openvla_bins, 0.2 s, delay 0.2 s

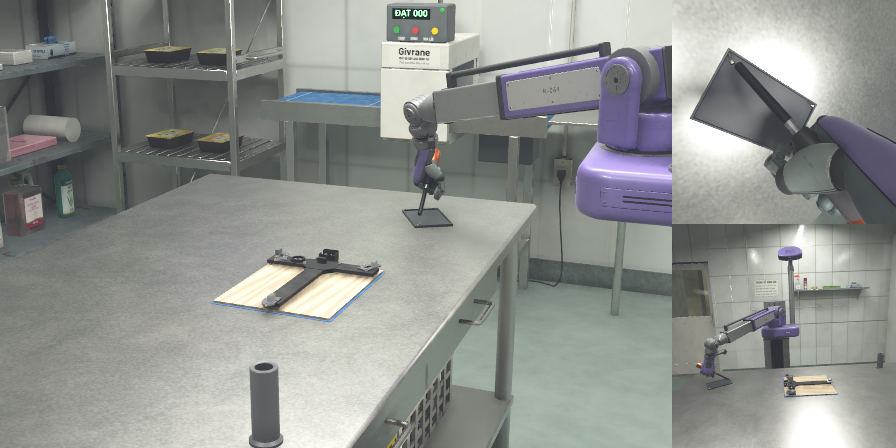R 279 -81 2371, 74 61 29, -67 61 43, 0, tips 36 65 102, 19 31 74, 5 29 74, -8 26 70, -20 27 69. Base. Camera 652, -1 -96 -28

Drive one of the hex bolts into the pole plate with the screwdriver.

132 135 127 132 128 145 0 128 128 128 128 128 128 128 127 128 128 128 128 128 128 128 128 128 128
